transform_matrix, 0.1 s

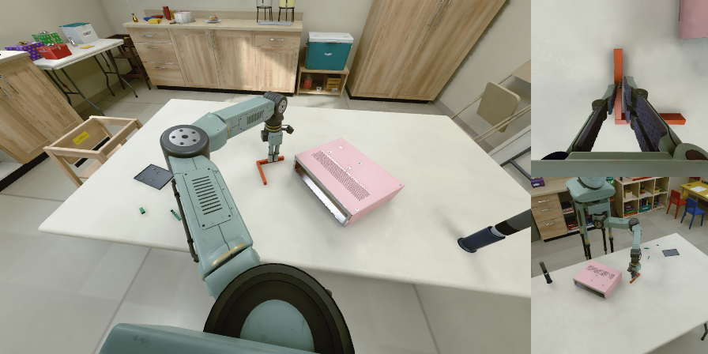R 829 61 37, 0 0 -100, -91 -41 0, 14. Base. Camera 233 10 576, 65 9 -75, 13 -99 0
matrix: 0.407 -0.914 -0.001 0.829 -0.914 -0.407 0.003 0.061 -0.003 0.000 -1.000 0.037; gripper: 0.014
base: 0.000 0.000 0.000

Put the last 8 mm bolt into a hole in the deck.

matrix: 0.407 -0.914 -0.001 0.829 -0.914 -0.407 -0.006 0.060 0.005 0.003 -1.000 0.036; gripper: 0.013
